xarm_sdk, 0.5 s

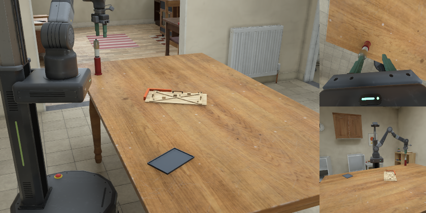R 173 550 1014, 0 1 -100, 74 -68 -1, 56. Base. Camera 452 -1508 1420, 3 92 -39, 100 -3 0
arm.set_servo_cartesian([173.1, 550.3, 1013.9, -179.6, -0.6, 47.3])
arm.set_gripper_position(430)
base.move(0.0, 0.0, 0.0)

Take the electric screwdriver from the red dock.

arm.set_servo_cartesian([124.0, 578.3, 1010.1, -179.4, -0.6, 47.3])
base.move(-0.1, -0.1, 0.0)
